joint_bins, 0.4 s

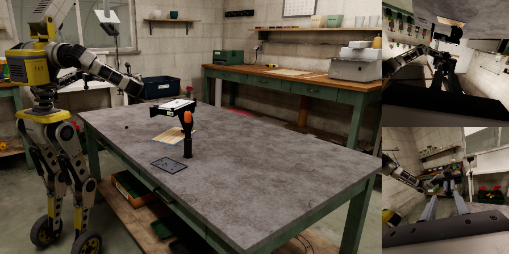R joints 38 49 -50 99 146 -53 93, 419 -65 1060, -2 100 -3, 100 2 0, 38. L joints 25 21 -21 95 106 -76 114, 427 20 1040, -8 -99 -13, 100 -8 0, 14. Torso joints 471. Base. Camera -930 -1355 1336, 84 44 -32, 46 -89 0

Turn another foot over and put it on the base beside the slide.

124 126 130 128 131 131 125 89 112 123 137 144 133 146 131 17 128 128 128 128
